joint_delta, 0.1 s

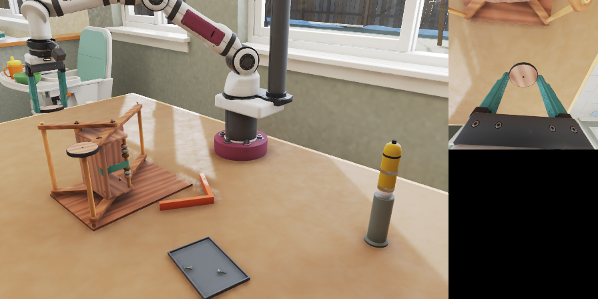R joints 28 49 53 -31 90 38, 464 -271 957, 1 -9 -100, 100 -4 1, 62. Camera 865 758 1261, -66 -64 -40, -69 72 0

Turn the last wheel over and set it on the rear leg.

R471488485510536444490
